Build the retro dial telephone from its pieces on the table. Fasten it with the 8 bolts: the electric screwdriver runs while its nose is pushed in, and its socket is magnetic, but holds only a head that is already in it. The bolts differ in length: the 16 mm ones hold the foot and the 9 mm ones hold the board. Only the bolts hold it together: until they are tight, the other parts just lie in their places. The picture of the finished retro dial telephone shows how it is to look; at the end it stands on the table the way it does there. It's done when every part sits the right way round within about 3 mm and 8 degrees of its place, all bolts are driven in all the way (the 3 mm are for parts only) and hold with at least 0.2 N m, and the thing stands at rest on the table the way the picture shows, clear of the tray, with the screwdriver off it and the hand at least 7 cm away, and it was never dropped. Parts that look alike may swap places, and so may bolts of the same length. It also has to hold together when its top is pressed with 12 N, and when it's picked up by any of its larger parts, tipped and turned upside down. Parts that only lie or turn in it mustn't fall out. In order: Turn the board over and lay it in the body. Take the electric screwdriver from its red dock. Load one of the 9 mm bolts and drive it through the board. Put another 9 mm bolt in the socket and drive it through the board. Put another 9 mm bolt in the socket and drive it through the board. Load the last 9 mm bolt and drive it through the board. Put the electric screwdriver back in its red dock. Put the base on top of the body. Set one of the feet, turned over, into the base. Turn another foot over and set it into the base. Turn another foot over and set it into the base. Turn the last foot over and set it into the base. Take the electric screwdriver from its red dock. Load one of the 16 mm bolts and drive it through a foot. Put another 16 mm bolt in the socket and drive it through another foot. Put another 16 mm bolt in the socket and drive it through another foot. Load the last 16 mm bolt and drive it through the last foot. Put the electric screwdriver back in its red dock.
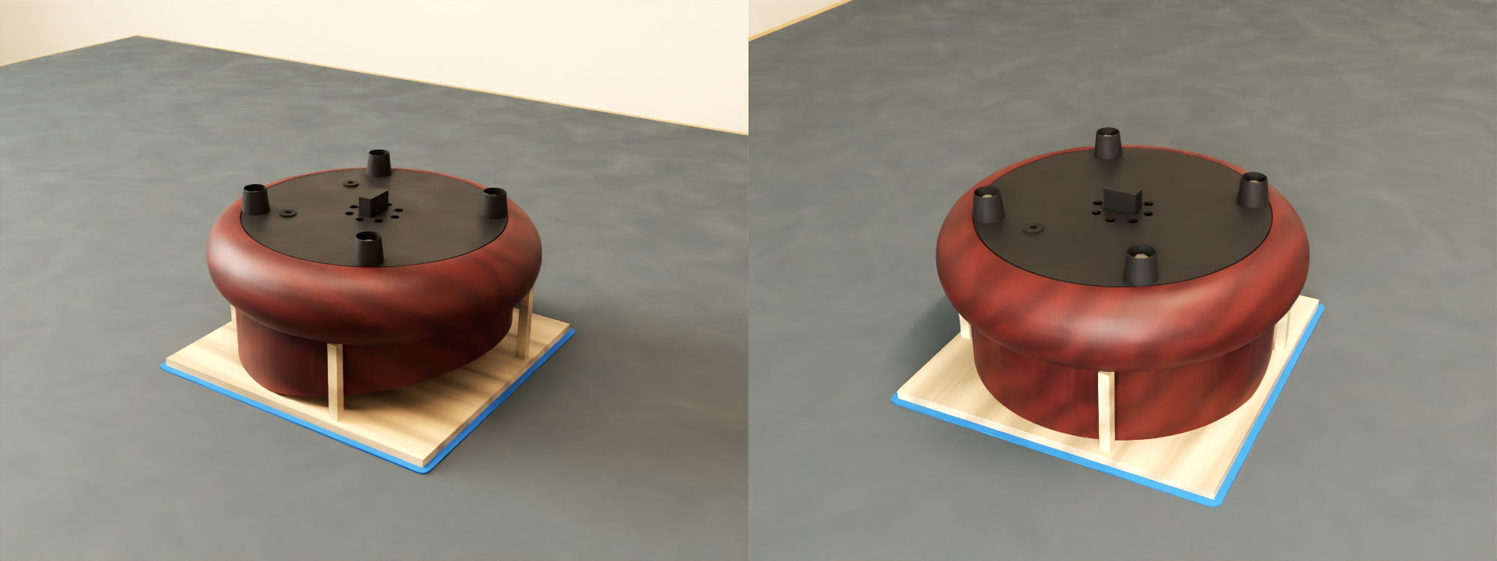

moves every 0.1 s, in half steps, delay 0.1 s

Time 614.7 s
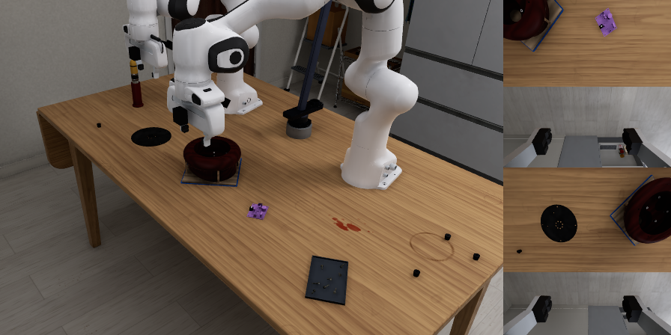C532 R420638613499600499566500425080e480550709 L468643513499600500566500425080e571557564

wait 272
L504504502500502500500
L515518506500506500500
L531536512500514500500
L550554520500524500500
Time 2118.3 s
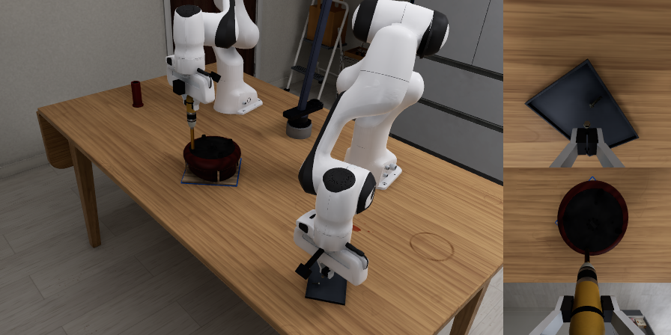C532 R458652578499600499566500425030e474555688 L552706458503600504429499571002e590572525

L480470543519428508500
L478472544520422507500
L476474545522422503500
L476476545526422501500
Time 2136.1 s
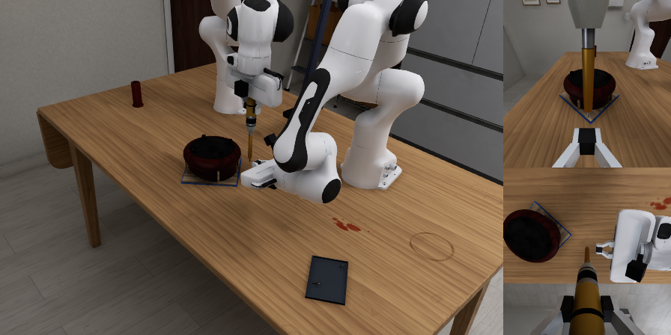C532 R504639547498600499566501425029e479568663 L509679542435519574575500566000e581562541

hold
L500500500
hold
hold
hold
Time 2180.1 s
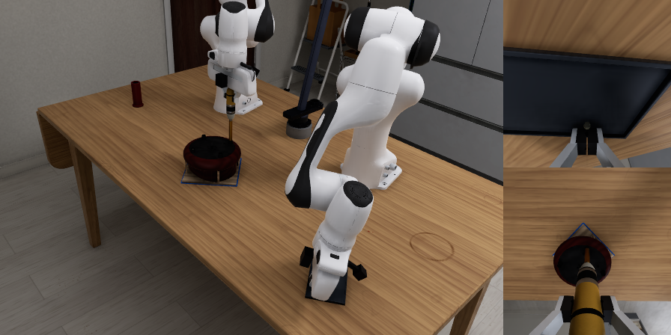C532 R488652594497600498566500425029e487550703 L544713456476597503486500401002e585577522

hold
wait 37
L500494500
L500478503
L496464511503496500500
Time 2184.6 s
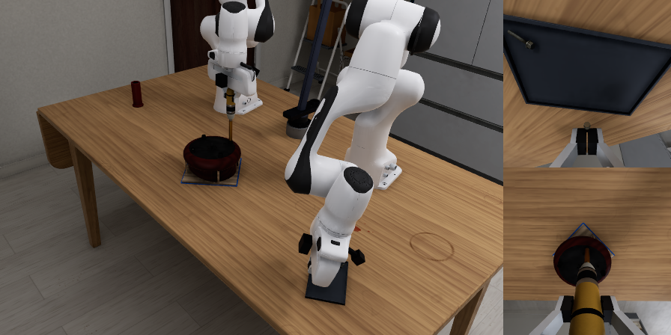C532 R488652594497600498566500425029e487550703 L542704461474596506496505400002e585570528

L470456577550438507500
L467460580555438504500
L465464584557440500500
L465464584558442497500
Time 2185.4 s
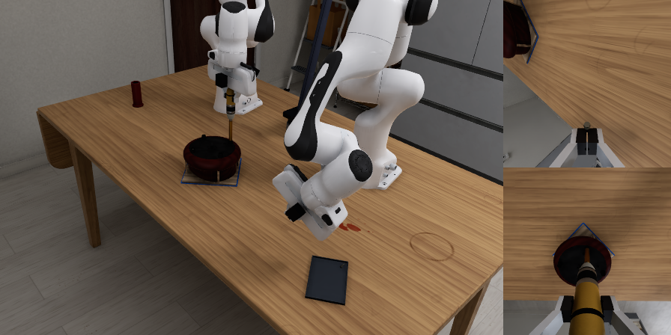C532 R488652594497600498566500425029e487550703 L529688495453578541567562459002e587559544

L463476585565454484500
L463478585566458481500
L462482586569462478500
L462484586570464477500
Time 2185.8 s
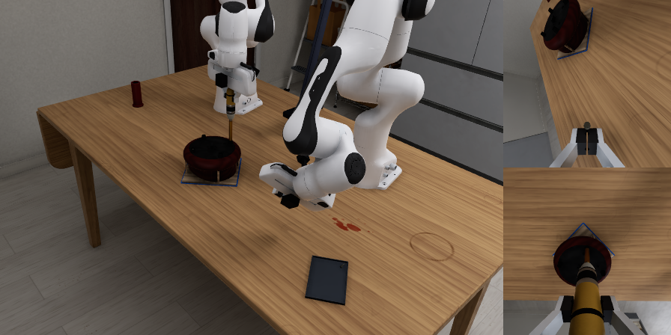C532 R488652594497600498566500425029e487550703 L522683513445562556580559514002e586557548

L461484584571466474500
L461486582570472473500
L463488578564478475500
L464492569552484479500
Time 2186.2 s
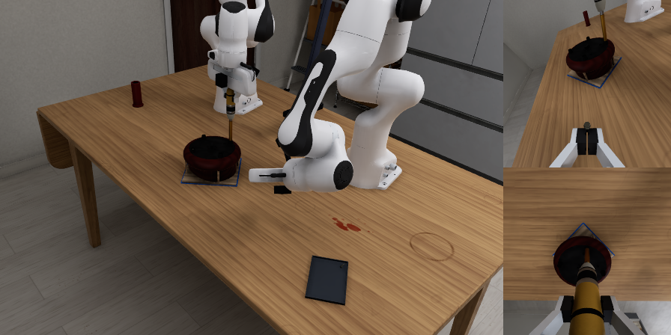C532 R488652594497600498566500425029e487550703 L514680530439542567579524556002e584558548

L469496556532490489500
L475500544514496495500
L481504532
L482506523
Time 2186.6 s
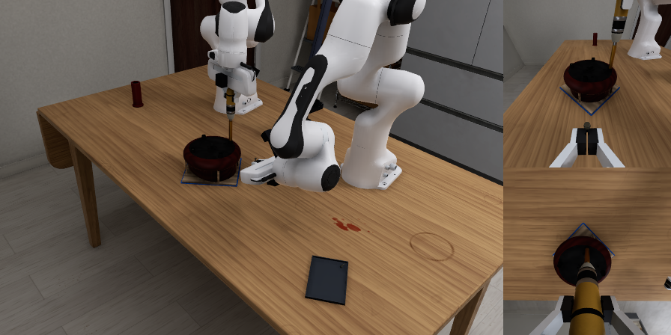C532 R488652594497600498566500425029e487550703 L508679543437531571575500566002e581559548

L483508518
R501506502 L485506514
R501490502 L492504509
R502474499
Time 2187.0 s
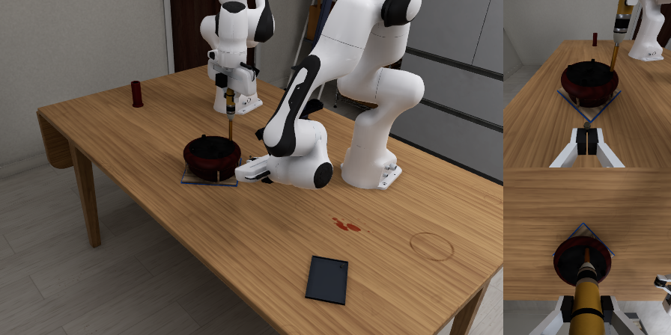C532 R488652594497600498566500425029e487550703 L504681547437531572575500566002e579559548

R502464493
R504450479
R512438459
R517432440
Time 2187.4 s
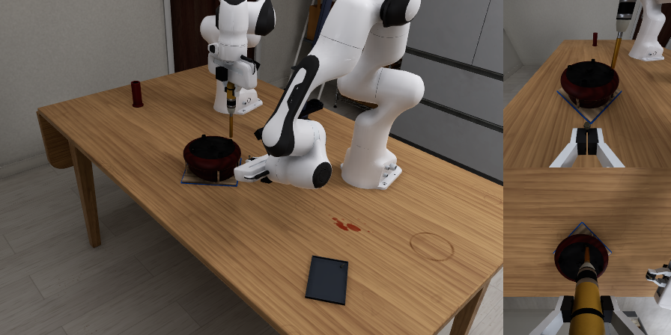C532 R489645593498600497566500425029e488550705 L504681547437531571575500566002e579559548

R522434426
R526444418
R530454413
R530462410
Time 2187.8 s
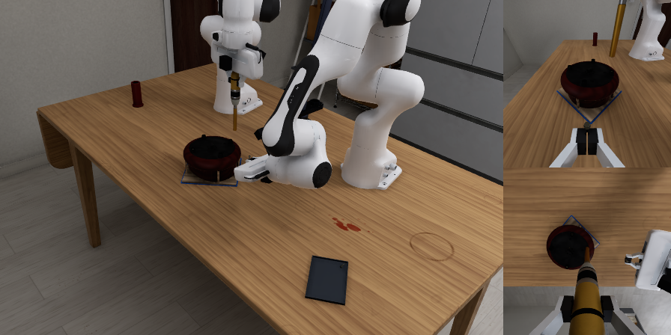C532 R493632578498600498566500425029e484552695 L504681547437531571575500566002e579559548

R529472406
R531484404
R529502408
R527514422
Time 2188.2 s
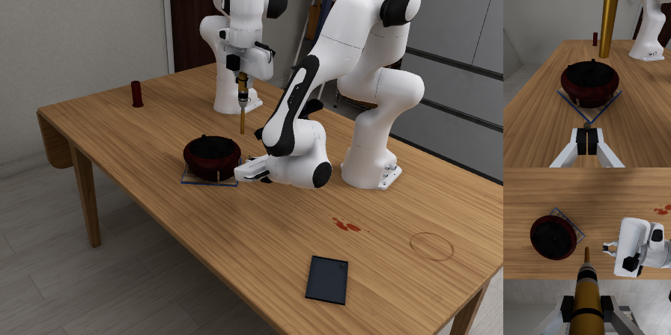C532 R499626559498600498566500425029e480559677 L504681547437531571575500566002e579559548

R519524448
R511524472
R504524489
R502522499
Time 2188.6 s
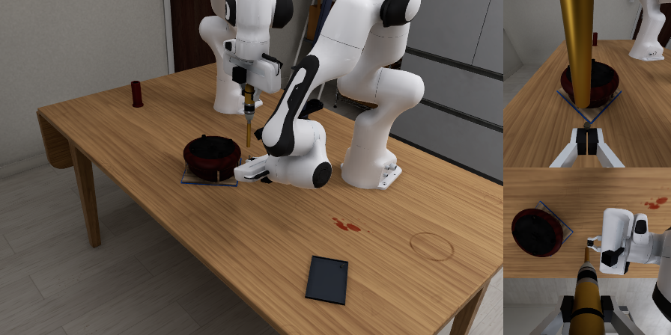C532 R503630547498600498566500425029e479567664 L504681547437531571575500566002e579559548

R500520500
R498516501
R498508501
hold
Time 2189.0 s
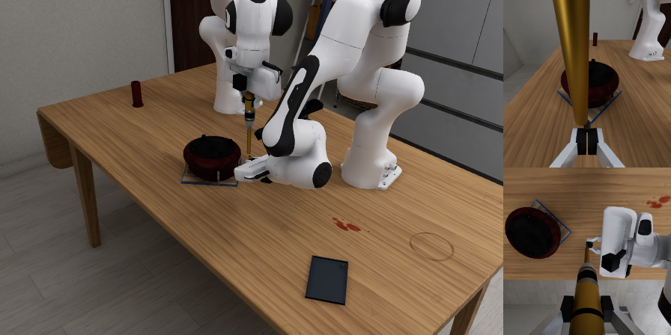C532 R503635546498600498566500425029e479568664 L504681547437531571575500566002e579559548

hold
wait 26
R500500500
R501504502
R505506504
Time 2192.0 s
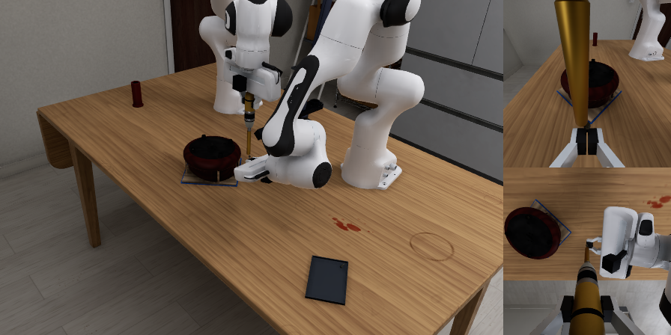C532 R503635547498600497566499425029e479568664 L504681547437531571575500566002e579559548

R505508504
R505506504
R502504503
hold
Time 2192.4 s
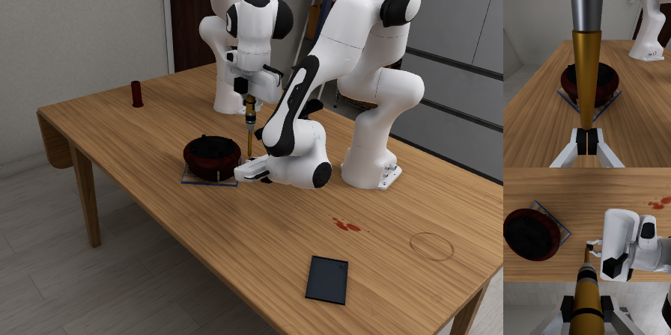C532 R504637547498600498566500425029e479568664 L504681547437531571575500566002e579559548

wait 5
R497498500
hold
hold
hold
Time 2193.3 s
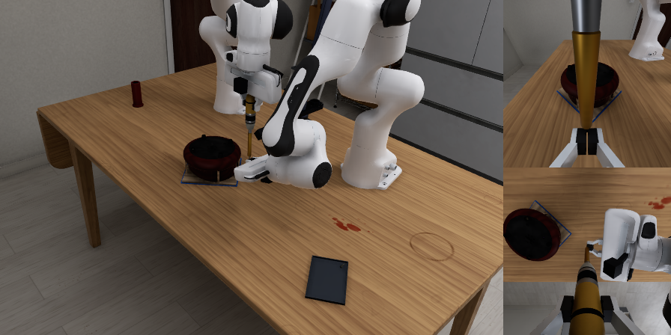C532 R504637548498600497566500425029e479567664 L504681547437531571575500566002e579559548

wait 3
R500500500
R500504500
R500510500
R500514500
R500514500 L500498500
R500512500 L500496500
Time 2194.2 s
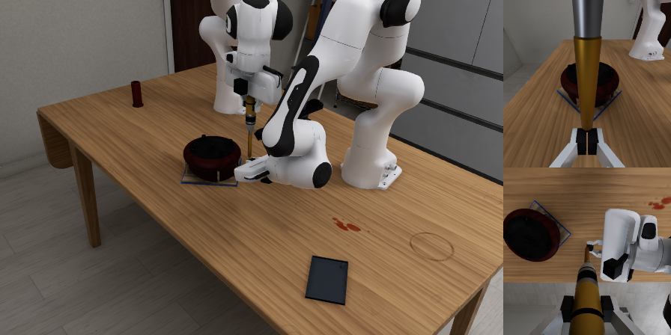C532 R504638547498600498566499425029e479568664 L504681547437531571575500566002e579559548

R500510500
R498510501
R499512498
R500510500
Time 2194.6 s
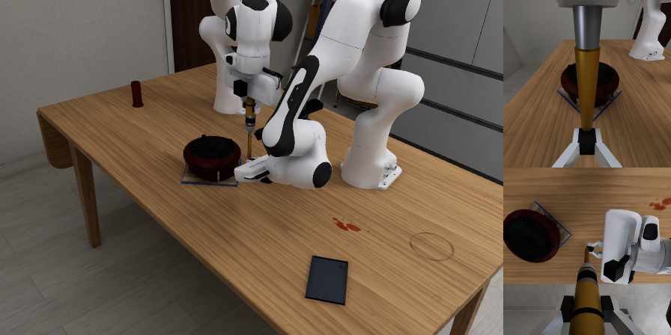C532 R504639548499600499566500425029e478568664 L504681547437531571575500566000e579559548

R500510500 L500496500501500502500
R500510500
hold
R502510499 L498498501
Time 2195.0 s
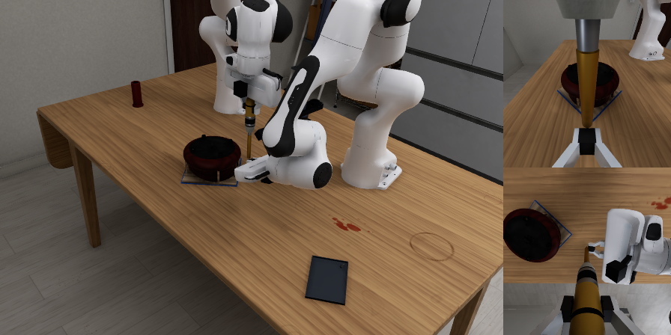C532 R504640548497600498566501425029e479568664 L504681547437531571575500566000e579559548

R500498500500500500500 L500500500500500500500
hold
hold
hold
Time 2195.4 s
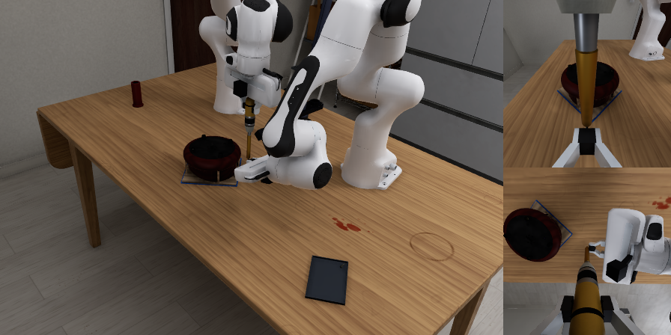C532 R504639548497600499566501425029e479568664 L504681547437531571575500566000e579559548

hold
hold
hold
hold
R500498500
hold
hold
hold
hold
hold
hold
hold
R500498500
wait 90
R488496511 L507496492
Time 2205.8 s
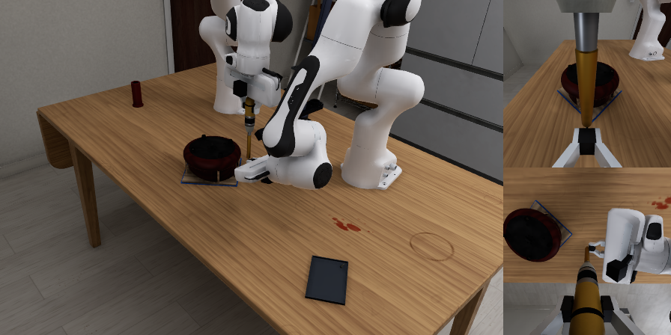C532 R504639548497600499566501425029e479568664 L504681547437531571575500566000e579559547

R470490530 L517492482
R448484551 L524488472
R435482566499500498500 L526488471
R428490574 L528490464499498496500
